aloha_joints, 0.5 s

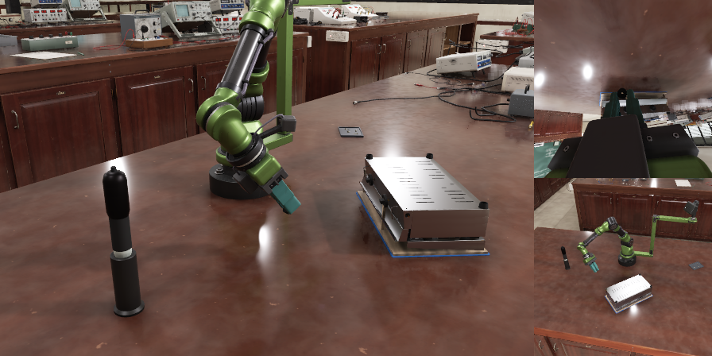R joints 23 32 -39 109 21 95 1, 290 -205 106, 26 54 -80, -90 44 0, 16. Camera 789 -906 479, -58 74 -35, 79 62 0
[0.401, 0.553, -0.681, 1.910, 0.369, 1.654, 0.019, 0.17]

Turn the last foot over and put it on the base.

[0.314, 0.630, -0.529, 1.781, 0.491, 1.826, 0.051, 0.14]
